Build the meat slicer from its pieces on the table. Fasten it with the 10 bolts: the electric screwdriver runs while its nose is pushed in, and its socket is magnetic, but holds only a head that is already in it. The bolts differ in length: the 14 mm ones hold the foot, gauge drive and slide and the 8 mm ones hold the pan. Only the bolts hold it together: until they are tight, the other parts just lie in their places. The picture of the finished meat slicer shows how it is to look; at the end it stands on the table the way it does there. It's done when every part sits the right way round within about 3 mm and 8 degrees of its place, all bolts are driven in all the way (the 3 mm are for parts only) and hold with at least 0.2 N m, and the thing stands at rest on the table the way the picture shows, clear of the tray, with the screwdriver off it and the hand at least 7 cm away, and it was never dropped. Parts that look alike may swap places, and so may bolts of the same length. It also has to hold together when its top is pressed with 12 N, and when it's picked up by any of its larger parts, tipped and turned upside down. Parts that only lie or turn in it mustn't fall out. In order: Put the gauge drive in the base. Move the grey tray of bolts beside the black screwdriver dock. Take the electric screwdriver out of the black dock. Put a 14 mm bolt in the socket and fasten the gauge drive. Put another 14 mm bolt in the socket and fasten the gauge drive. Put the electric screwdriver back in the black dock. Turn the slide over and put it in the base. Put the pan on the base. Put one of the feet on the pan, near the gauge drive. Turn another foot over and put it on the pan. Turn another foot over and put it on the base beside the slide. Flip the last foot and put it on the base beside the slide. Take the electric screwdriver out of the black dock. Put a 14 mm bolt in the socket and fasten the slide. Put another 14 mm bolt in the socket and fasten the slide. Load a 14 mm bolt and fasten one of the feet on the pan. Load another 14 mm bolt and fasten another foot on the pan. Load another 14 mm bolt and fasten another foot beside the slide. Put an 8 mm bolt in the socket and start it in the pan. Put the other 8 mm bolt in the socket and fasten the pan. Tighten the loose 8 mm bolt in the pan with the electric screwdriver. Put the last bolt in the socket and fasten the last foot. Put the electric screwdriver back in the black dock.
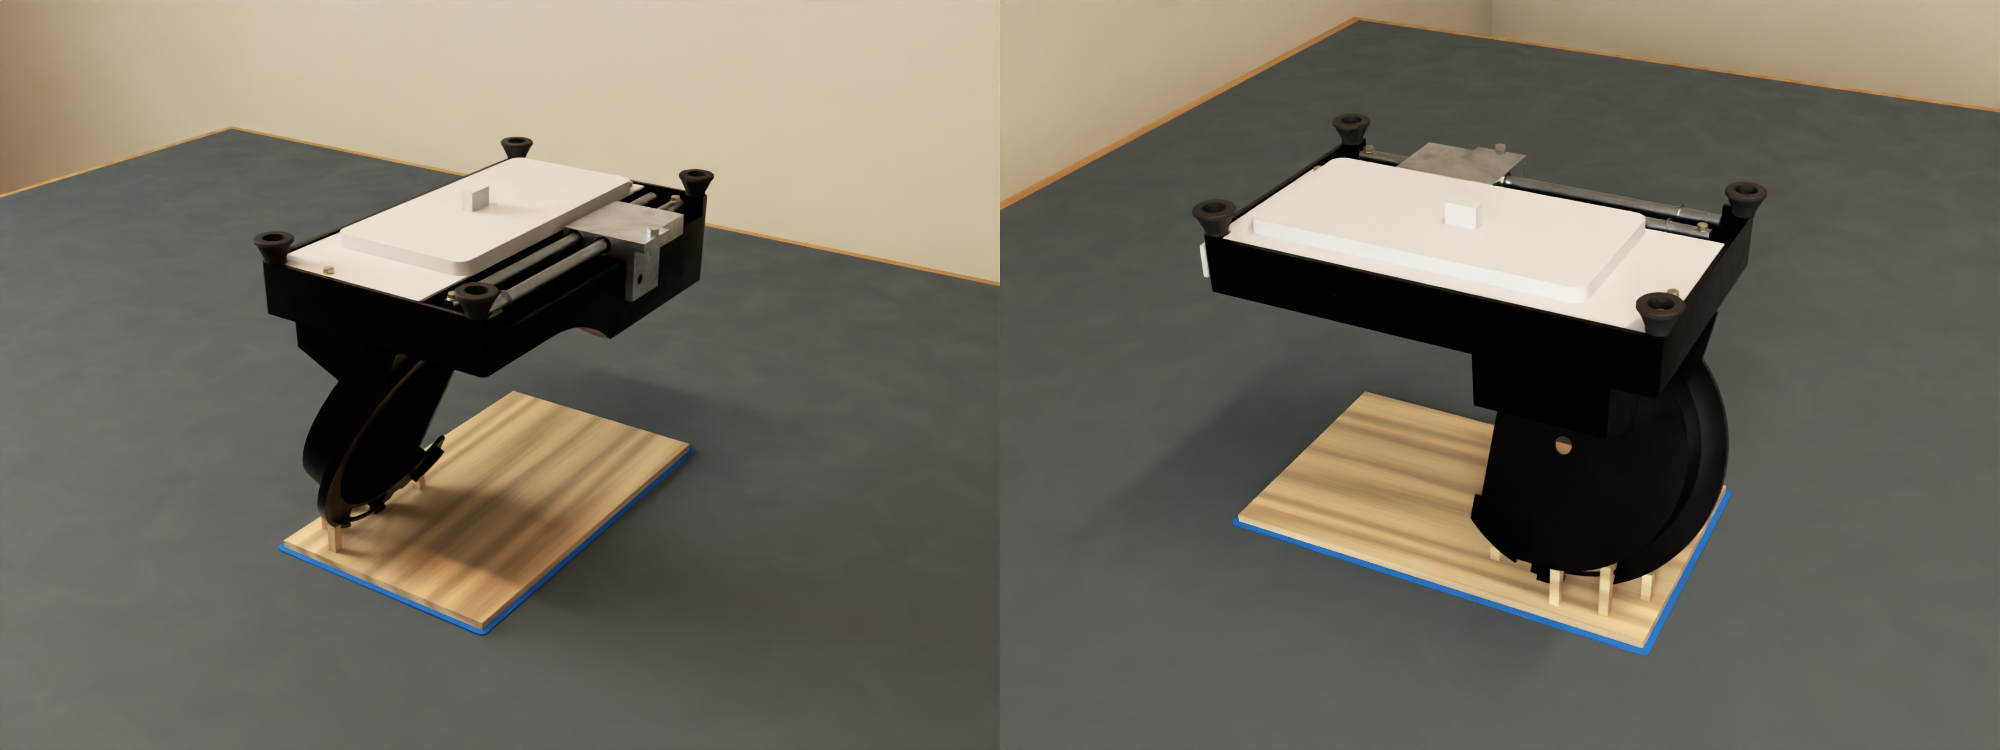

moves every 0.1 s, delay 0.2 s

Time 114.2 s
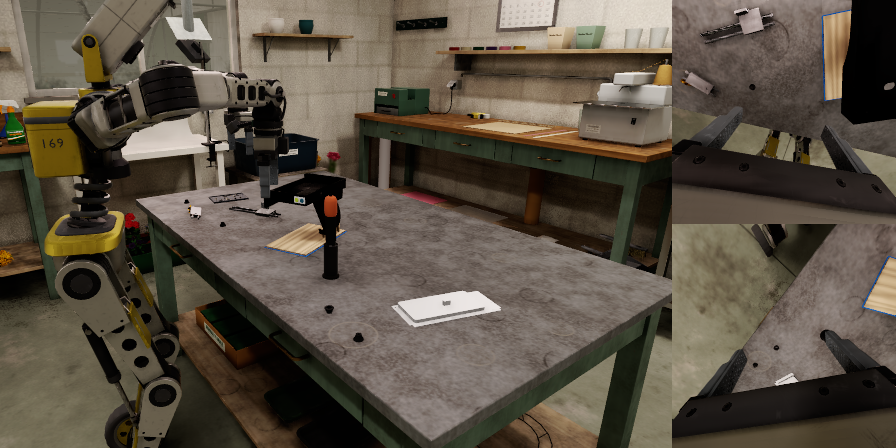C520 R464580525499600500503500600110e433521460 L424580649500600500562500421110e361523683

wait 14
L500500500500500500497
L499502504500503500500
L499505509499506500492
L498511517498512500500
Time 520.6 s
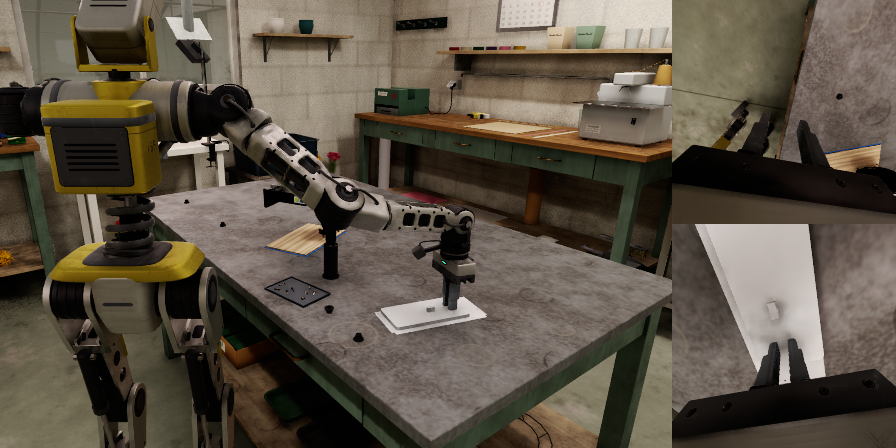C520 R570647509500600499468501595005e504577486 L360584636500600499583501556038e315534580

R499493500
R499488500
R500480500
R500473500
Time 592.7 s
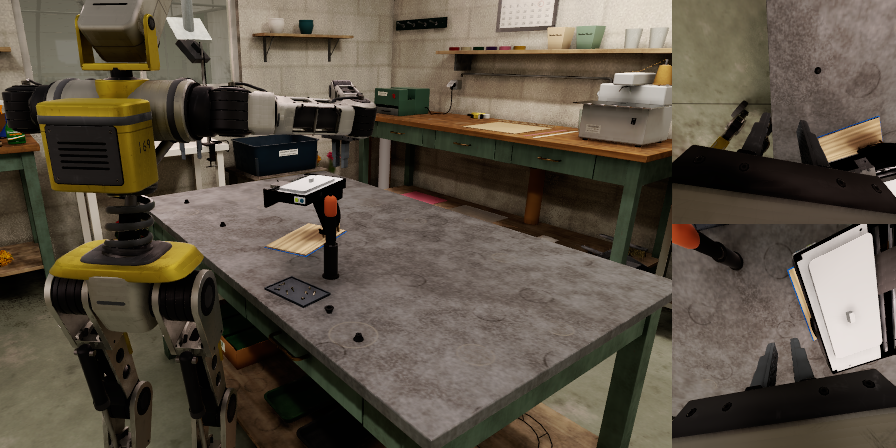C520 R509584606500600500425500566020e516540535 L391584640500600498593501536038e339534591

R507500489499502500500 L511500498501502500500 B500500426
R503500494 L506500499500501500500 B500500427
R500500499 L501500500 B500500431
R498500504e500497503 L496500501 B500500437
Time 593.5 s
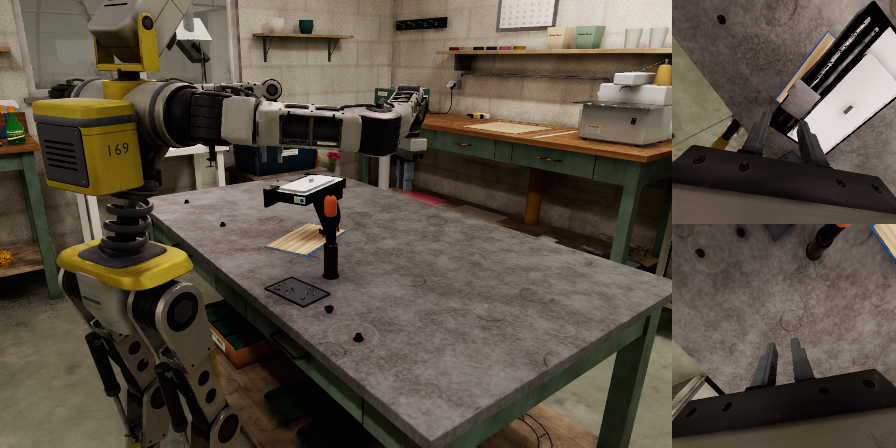C520 R546584543500600500462500593020e521539476 L454584626498600499600501491038e387534603

R491499528500495500500 L477500512500495499500 B500500490
R491499528500495500500 L477501511500495500500e476498511
R493500523500496499500 L480501509500496500500
R496500514500497499500 L488499505500497500500
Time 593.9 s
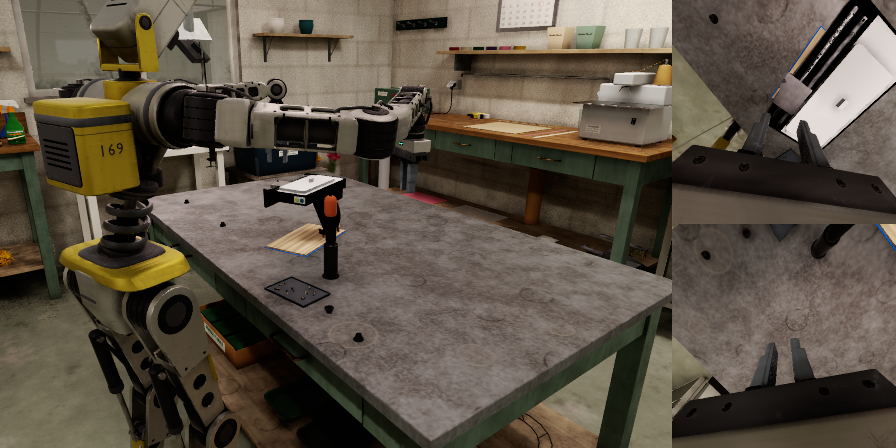C520 R546584542499600500463499593020e519539475 L456584625499600499599501490038e386535608

R498500506 L495499502
hold
hold
hold
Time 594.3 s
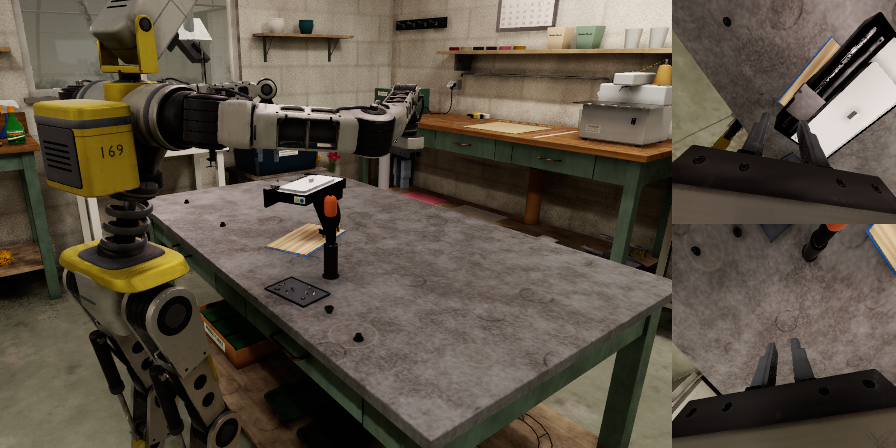C520 R544584549500600500458500591020e519540482 L449584628499600499600501495038e380534610

hold
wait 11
R498502499
R496505496500500500503
R491510491
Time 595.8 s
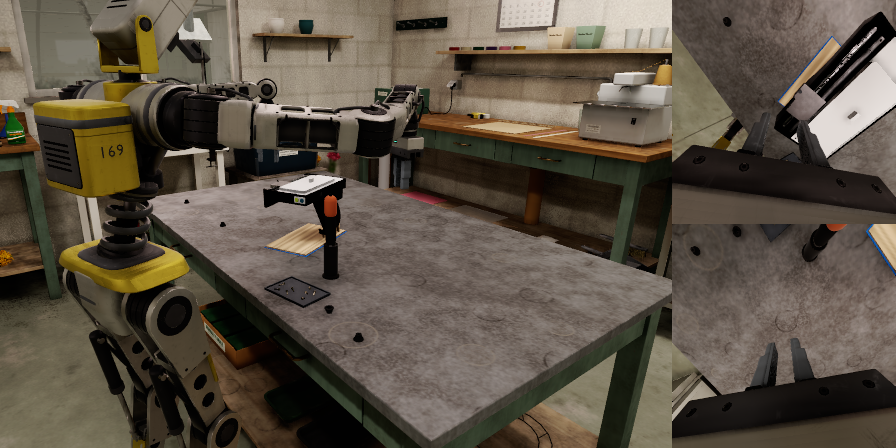C520 R544584549500600500458500591020e519540482 L450584628499600499600501495038e381534610

R486516487500500500505
R481522482
R477526479500500500503
R475527477
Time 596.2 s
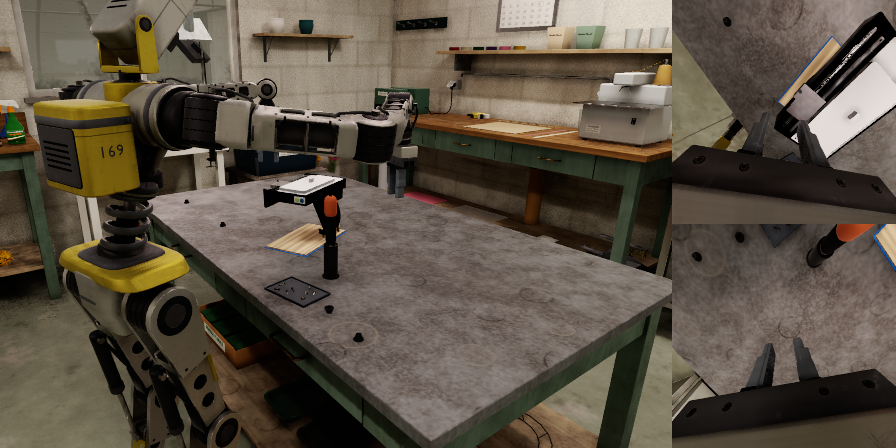C520 R539590544500600500458500591027e519542476 L450584628499600499600501495038e381534610

R475528477500501501504
R475528476
R474528475500500501503
R473528475
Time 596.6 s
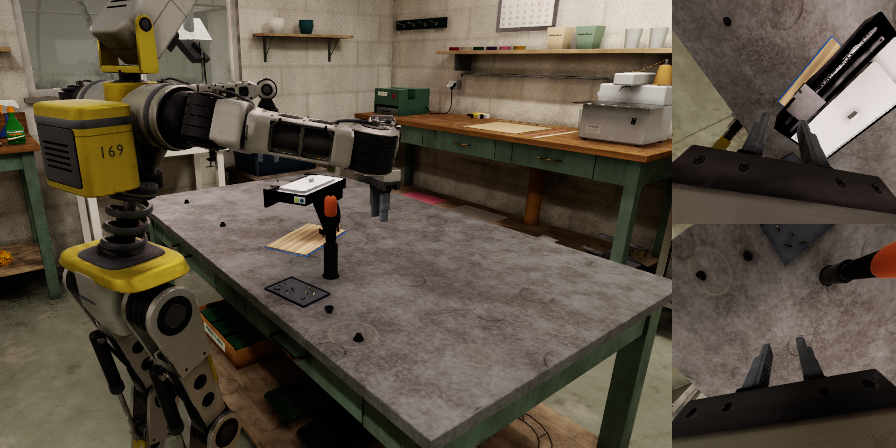C520 R528602534500600500459500591034e518545464 L449584628499600499600501495038e381534610

R474527476
R475528477
R475529476
R476528476
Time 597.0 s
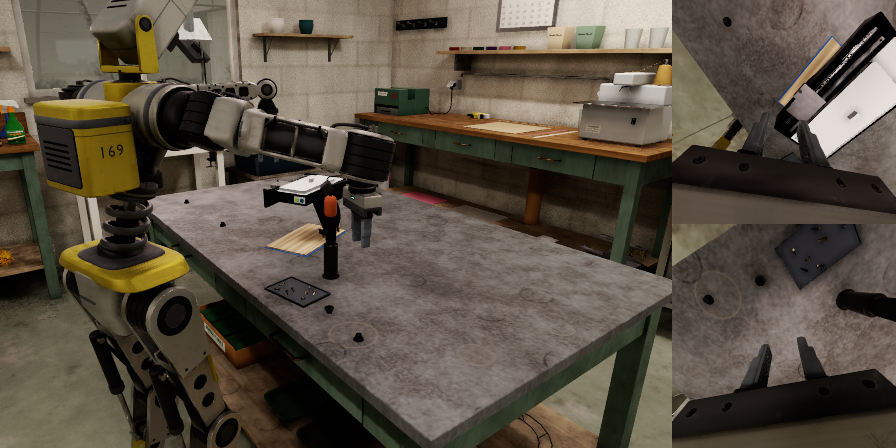C520 R516614523500600500459500591037e516546453 L449584628499600499600501495038e381534610

R475527476500500500504
R476525478
R480522481500501500497
R486517485
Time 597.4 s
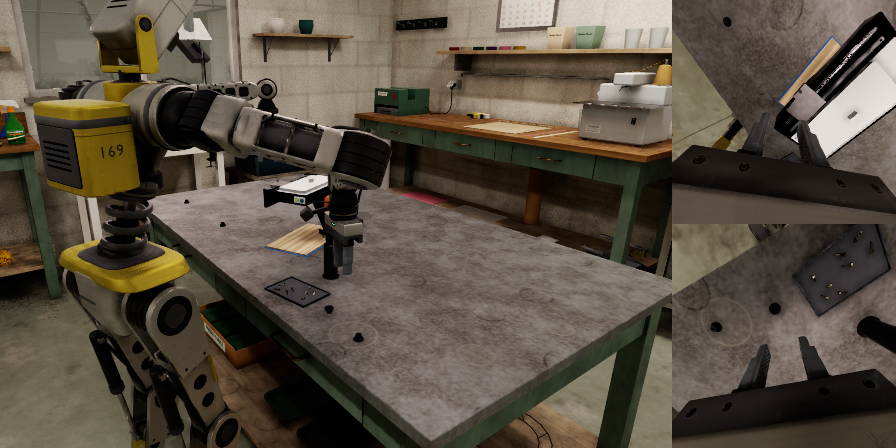C520 R505627512500600500459500591041e513546446 L450584628499600499600501495038e380534610

R490510491500500501500
R494505496
hold
hold
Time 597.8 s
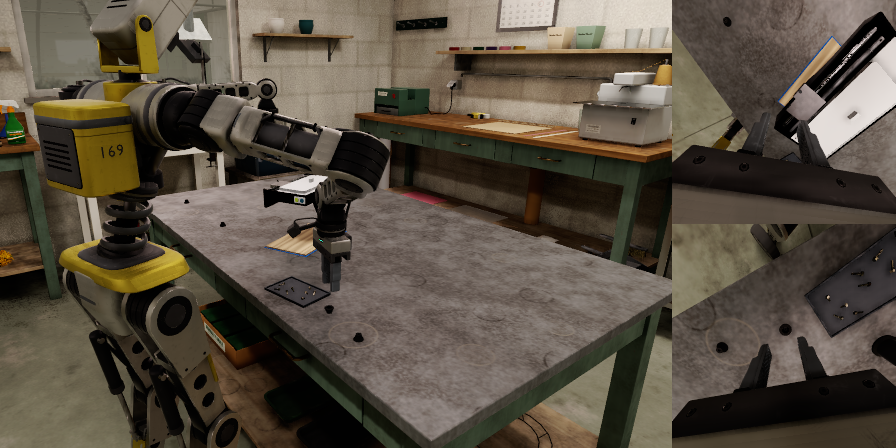C520 R499633507499600500460500592038e512547443 L450584628499600499600501495038e380534610

hold
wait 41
R500502500
R500506501
R499512501
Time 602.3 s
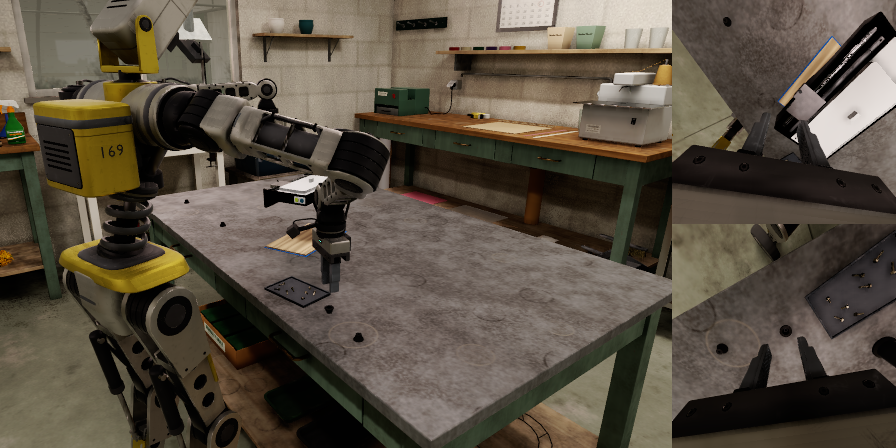C520 R499633507499600500460500592038e512547443 L450584628499600499600501495038e380534610

R499519501e502507508
R499522501
R499520501
R499517500
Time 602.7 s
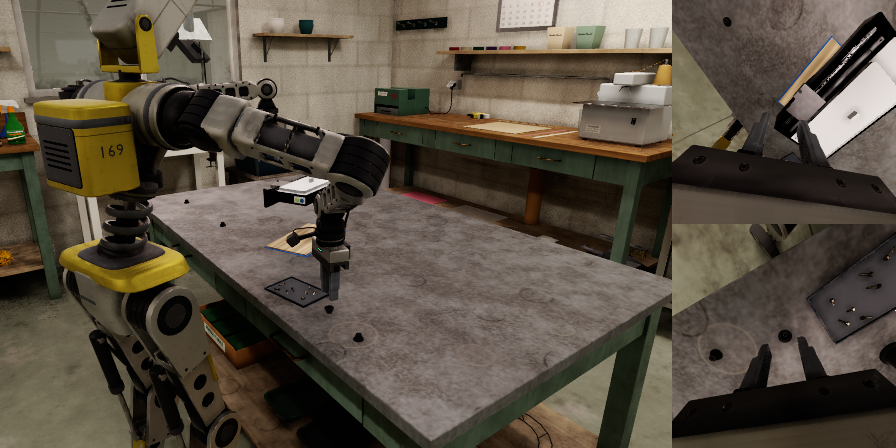C520 R499640507499600500460500592038e512549445 L450584628499600499600501495038e380534610

R500513500
R500509500500500500495
R500506500
R500503500
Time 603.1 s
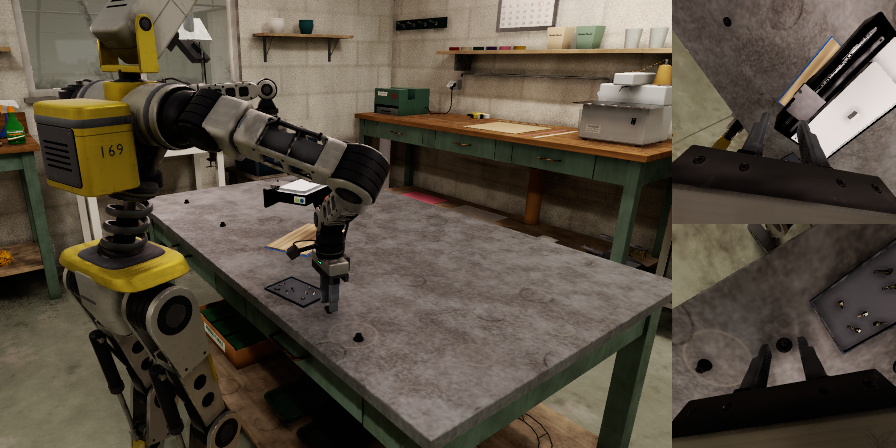C520 R499647507499600500460500592038e512553448 L450584628499600499600501495038e380534610

R500501500
hold
R500500500500500500479
hold
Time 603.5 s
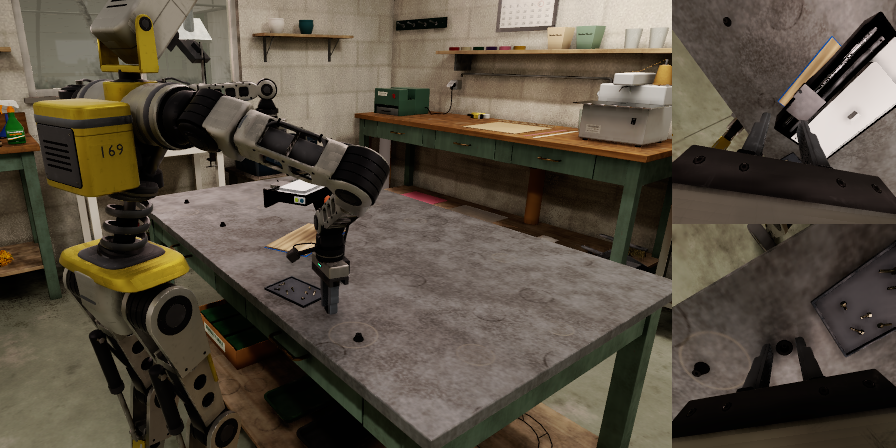C520 R499648507499600500460500592033e512554448 L449584628499600499600501495038e380534610

hold
hold
R500500501500500500490
hold
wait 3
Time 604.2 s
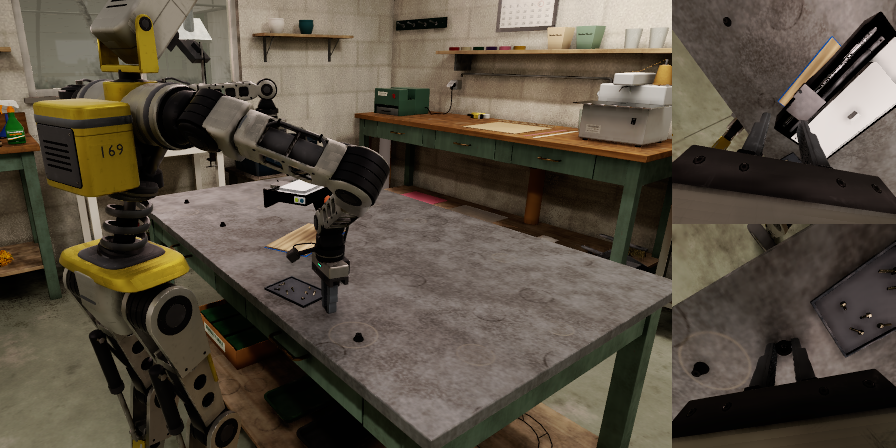C520 R499648508499600500460500592022e512554449 L450584628499600499600501495038e380534610

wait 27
R500498500 L497500499
R500495500 L492500498500501500500
R499491501 L482499496500502500500
R496486504 L473498494500503500500
R491482509 L464497492500505500500
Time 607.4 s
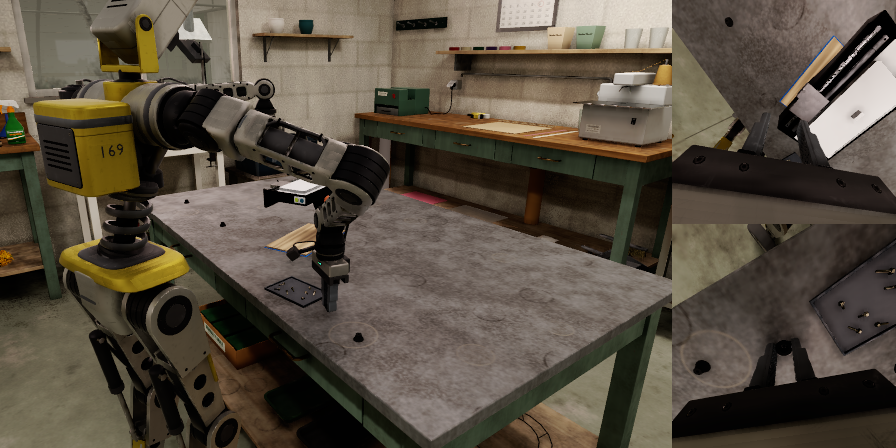C520 R499647508499600500460500592022e512553448 L447584627499600500600501493038e379534611

R485480516 L458496490500506500500
R479479523 L455496489499506500500
R475479529 L455497489499506500500
R475479532e506511532 L455497489500506500500
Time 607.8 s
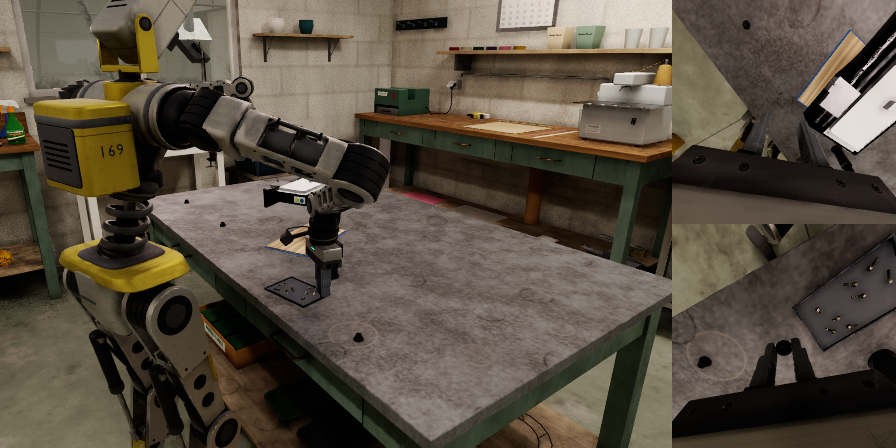C520 R494638513499600500460500592022e513553449 L431583623499600500599501486038e362535614

R476478532 L454496489500506500500e454497494
R478476533500500499500e503509536 L457496490499505500500
R480476534 L463497491499505500500e463497491
R482477535 L472499494499504501500
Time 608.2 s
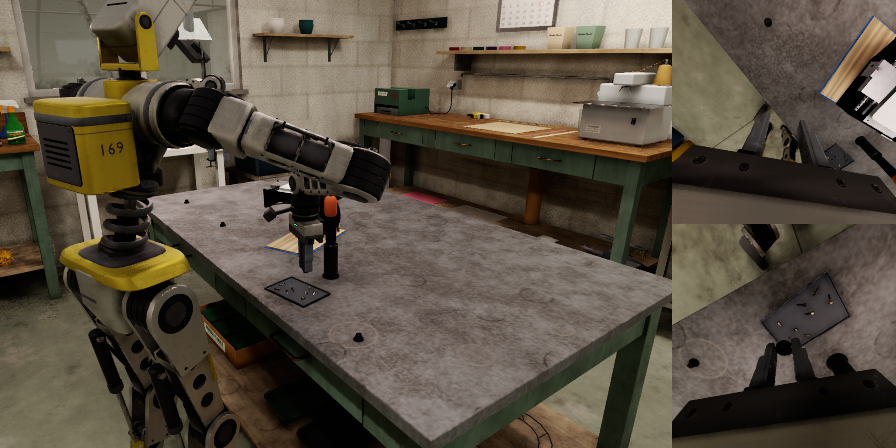C520 R483628527499600500460500592022e515556462 L411581618500600500597500477038e342535613

R484475537 L482497497500502500500
R486476537 L490500498500501500500
R488477537 L496500500
R491478538
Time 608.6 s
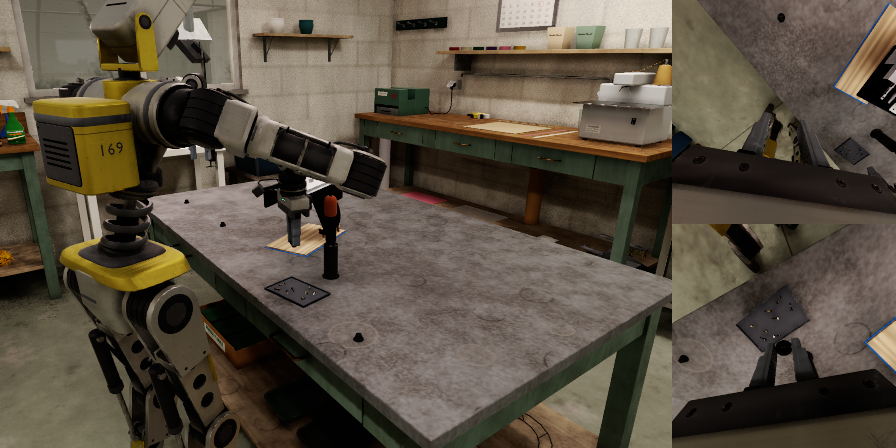C520 R475618543500600499460501591022e514560480 L400580616500600500596500473038e329534609

R493477539
R495476540
R498477540
R501478540
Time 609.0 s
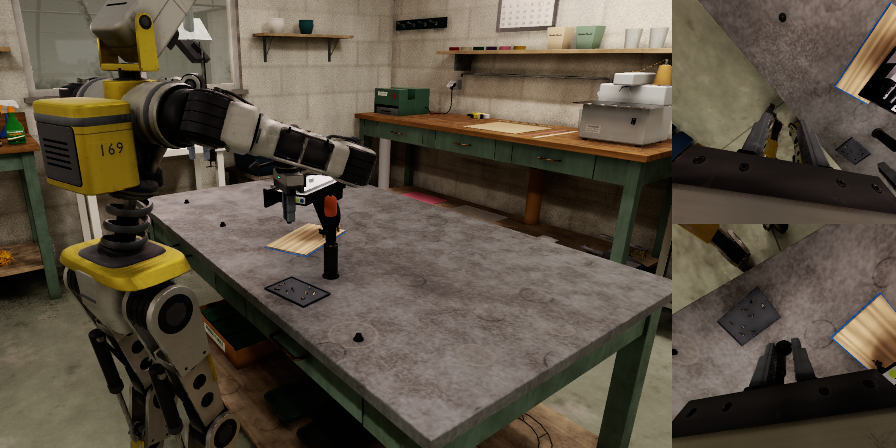C520 R471607560500600499460501591022e511559498 L399580616500600500596500472038e328534609

R503480540
R507482541
R510485542
R513489538
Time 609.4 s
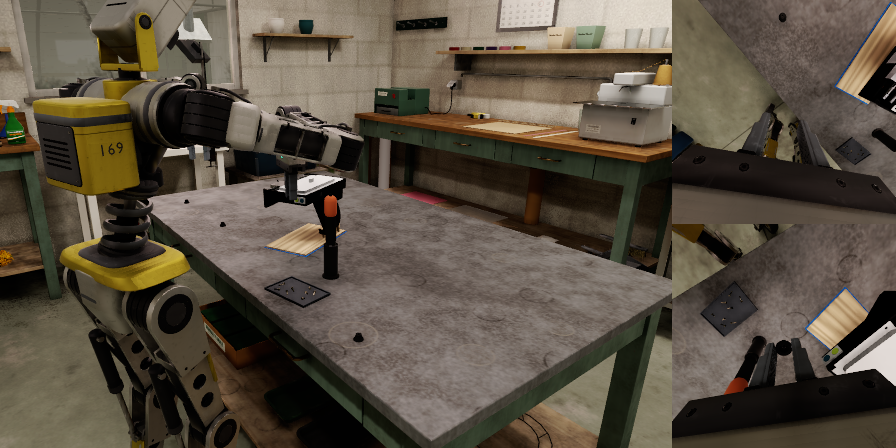C520 R472598578500600499459501591022e505554513 L399580616500600500596500472038e328534609

R515492533
R513494525
R509497516
R505499509
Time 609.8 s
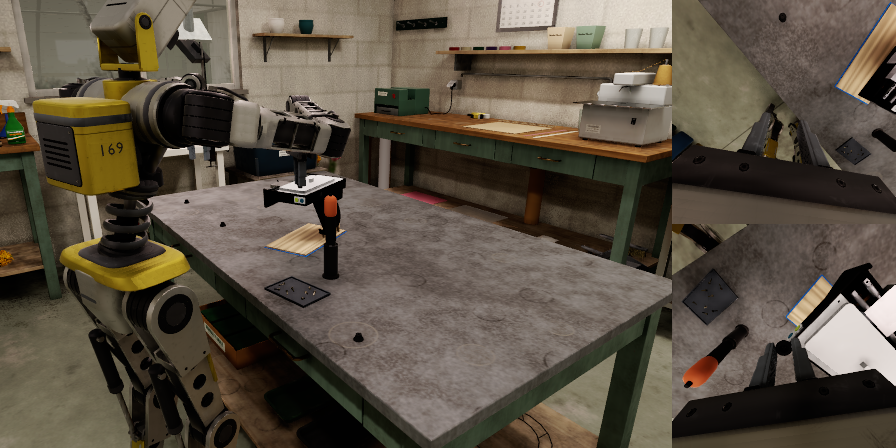C520 R477593593500600499460501591022e498549524 L399580616500600500596500472038e328534609

hold
hold
hold
hold
hold
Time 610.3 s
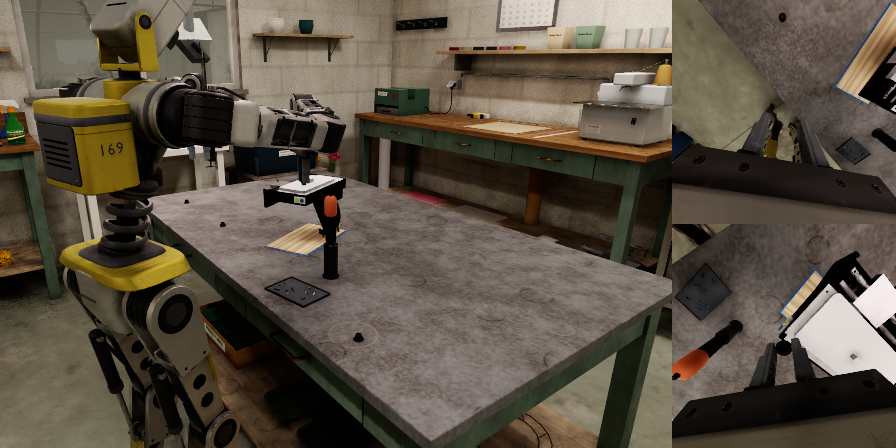C520 R479593597500600500459500591022e496547527 L399580616500600500596500472038e328534609

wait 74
R500503500e502498500
R500507500
R500511499
R499514499
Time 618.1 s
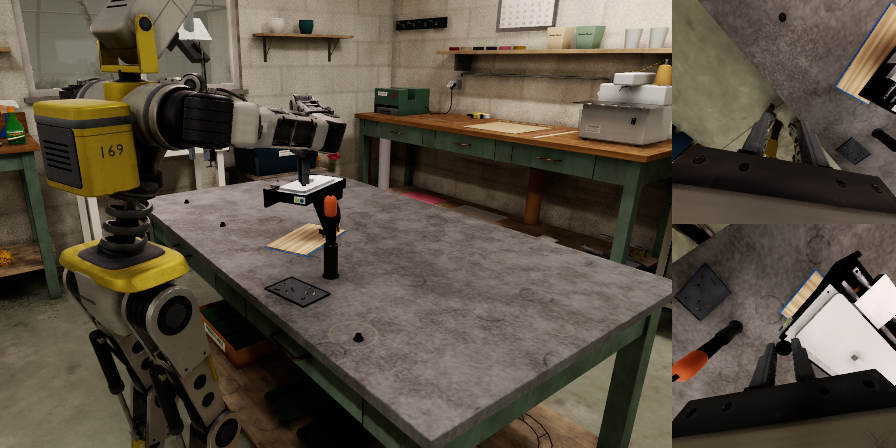C520 R479594597500600500459500591022e496547527 L399580616500600500596500472038e328535609

R500512499
R501507500
R501504500
R500503500
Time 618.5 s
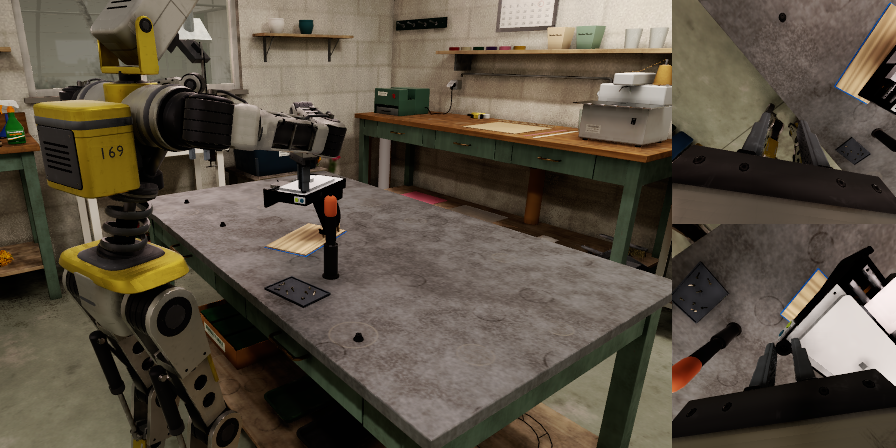C520 R479599596500600500459500591022e496549527 L399580616500600500596500472038e328535609

R499503500
R499503500
hold
hold
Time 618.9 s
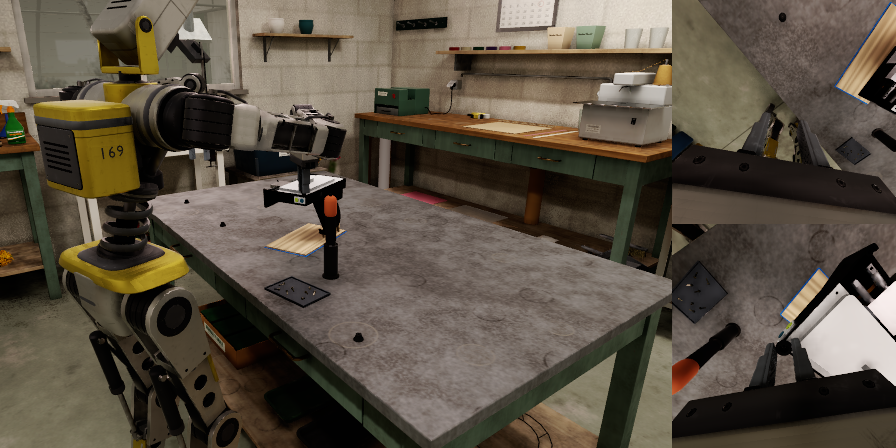C520 R479600596500600500460500591022e496550527 L399580616500600500596500472038e328535609

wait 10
R500501500500500500515
R500500500500500500510
hold
R501499500
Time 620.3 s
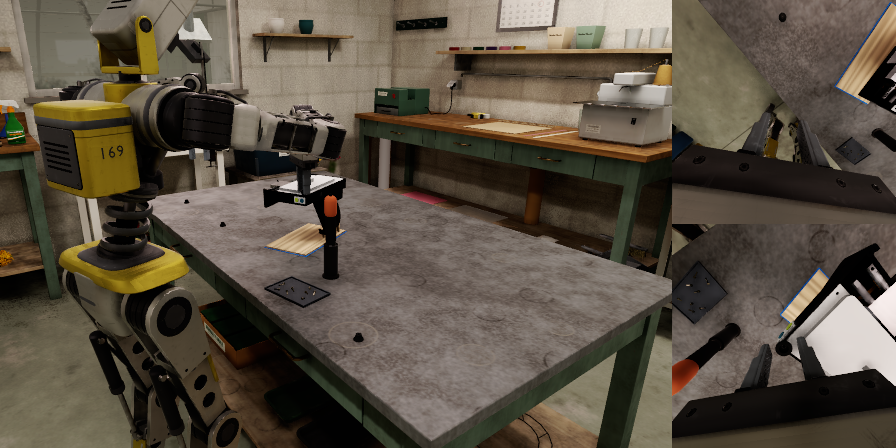C520 R479600596500600500460500591037e496550527 L399580616500600500596500472038e328535609

R501499500
R500496500
R500489500
R500478500
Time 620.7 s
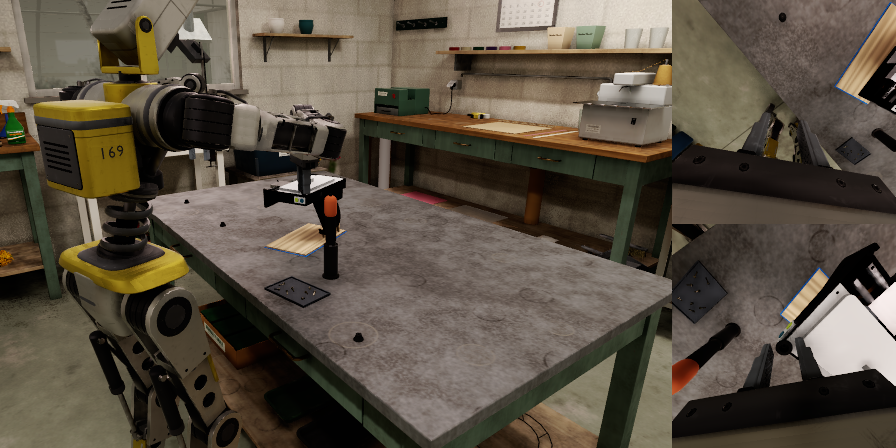C520 R479600596500600500460500591032e496550527 L399580616500600500596500472038e328535609

R500470500500500500504
R500468500
R500473500500500500497
R500485500
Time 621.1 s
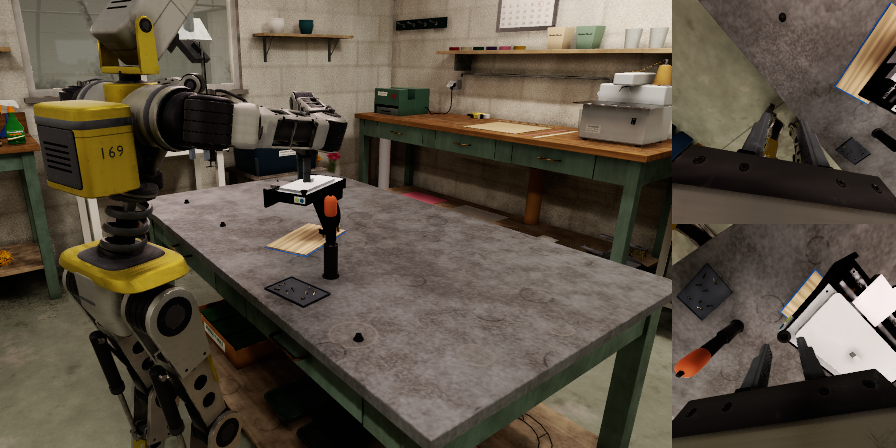C520 R479590596500600500460500591036e497546527 L399580616500600500596500472038e328535609

hold
R500500500
hold
hold
hold
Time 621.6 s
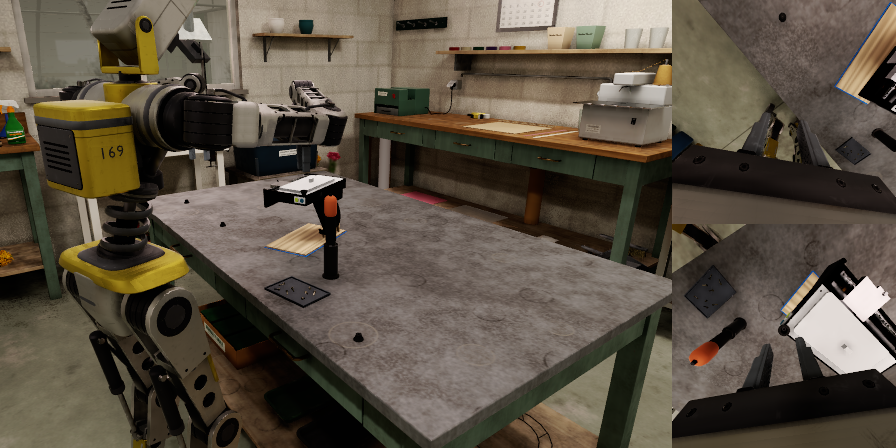C520 R479584596500600500459500591033e497543528 L399580616500600500596500472038e328535609

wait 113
R502499499
R506498496
R512496491
R519494485e514496485
R525494478
R529496471
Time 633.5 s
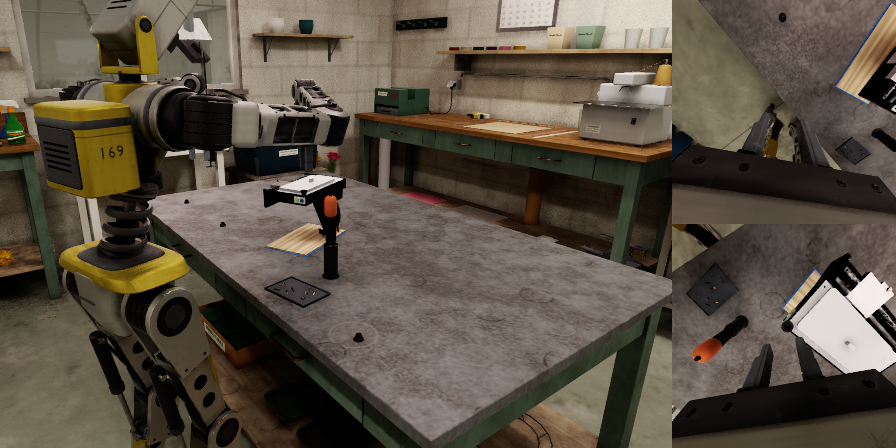C520 R482583594500600500459500591033e499542526 L399580616500600500596500472038e328535609

R530499466
R528501463
R526505461499500500503
R524507460e518503459
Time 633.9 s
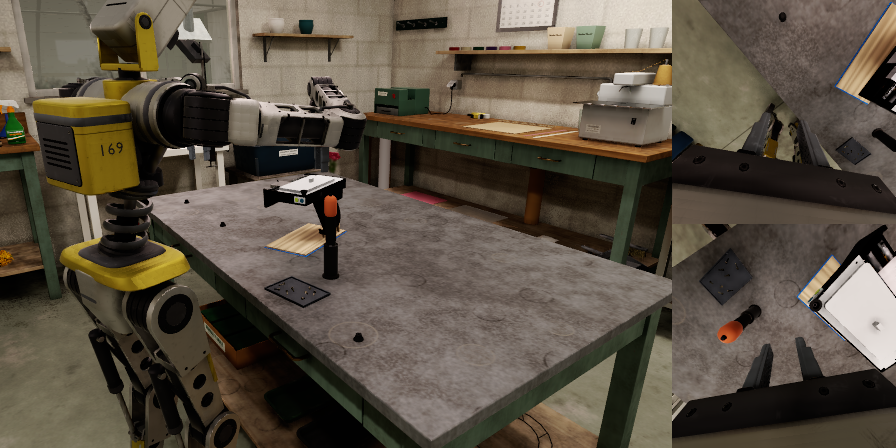C520 R494581582500600500459500591033e508543513 L399580616500600500596500472038e328534609

R521510459500500500496
R519510459
R517511459
R516513458
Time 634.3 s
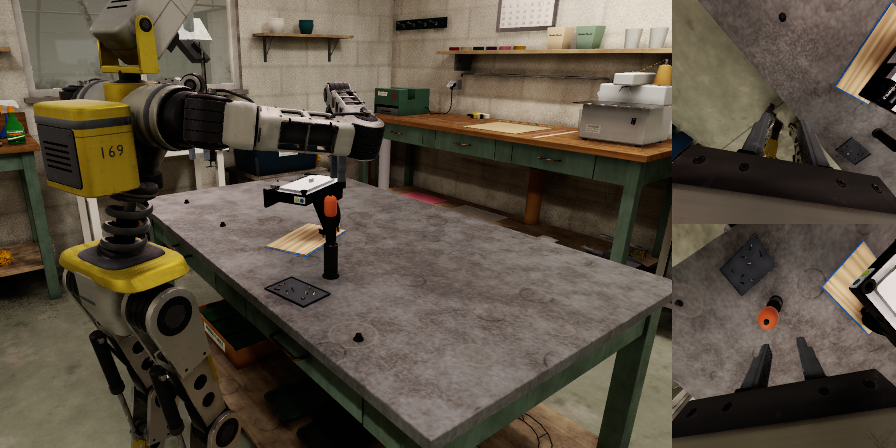C520 R505584565500600500459500591032e516545495 L399580616500600500596500472038e328535609

R516515459499500501500
R515516459
R513517459
R510518459
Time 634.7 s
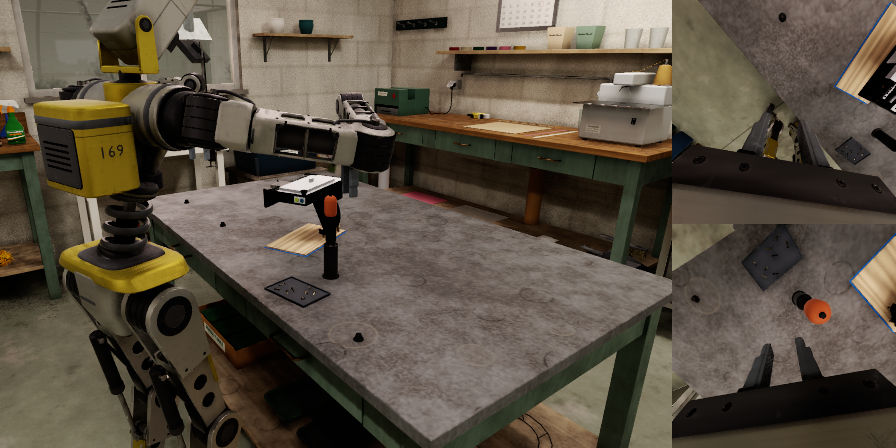C520 R512590546500600500459500591031e519546475 L399580616500600500596500472038e328535609

R508520459
R507521459
R507521459
R506522460
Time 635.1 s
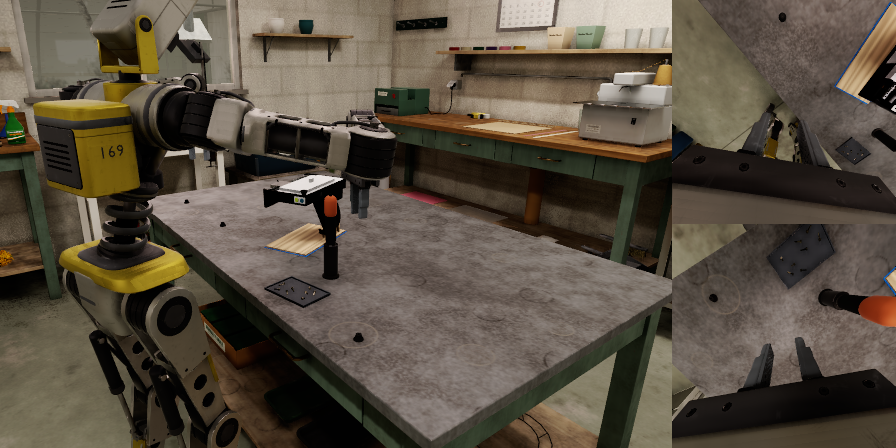C520 R517598528499600500459500591031e517545456 L399580616500600500596500472038e328535609

R505523461
R502524461
R499524461
R497526461
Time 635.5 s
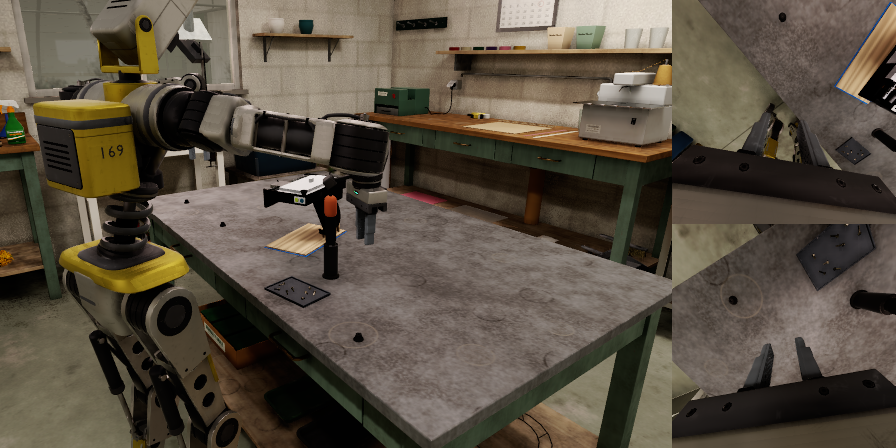C520 R519608510499600500460500592031e511539440 L399580616500600500596500472038e328535609

R496528462
R495529463
R494528465
R494525469
